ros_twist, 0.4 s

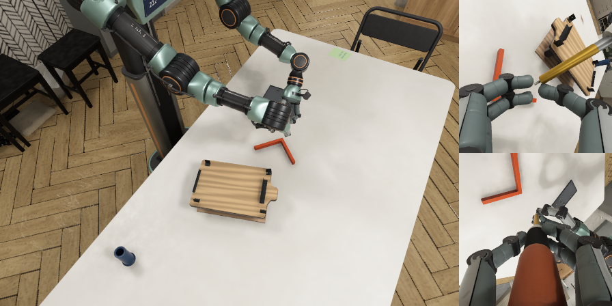R 601 -54 253, -11 60 -79, -67 54 51, 18, tips 0 -18 145, 12 16 146, -12 18 145. L 582 16 155, 16 -76 -63, -51 -61 61, 5, tips 0 12 130, 12 -10 131, -12 -10 130. Base. Camera 828 -720 1088, -32 45 -83, 86 52 -5

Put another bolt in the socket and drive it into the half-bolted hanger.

right_twist: {linear: {x: 0.002, y: -0.004, z: 0.005}, angular: {x: 0.00, y: 0.00, z: 0.00}}
right_gripper: {position: 0.003}
right_thumb: {thumb_x: 0.000, thumb_y: 0.000, thumb_z: 0.000}
right_index: {index_x: 0.000, index_y: 0.000, index_z: 0.000}
right_middle: {middle_x: 0.000, middle_y: 0.000, middle_z: 0.000}
left_twist: {linear: {x: -0.003, y: 0.008, z: -0.005}, angular: {x: 0.03, y: 0.05, z: 0.04}}
left_gripper: {position: 0.011}
left_thumb: {thumb_x: 0.000, thumb_y: 0.000, thumb_z: 0.000}
left_index: {index_x: 0.000, index_y: 0.000, index_z: 0.000}
left_middle: {middle_x: 0.000, middle_y: 0.000, middle_z: 0.000}
cmd_vel: {linear: {x: 0.000, y: 0.000}, angular: {z: 0.000}}
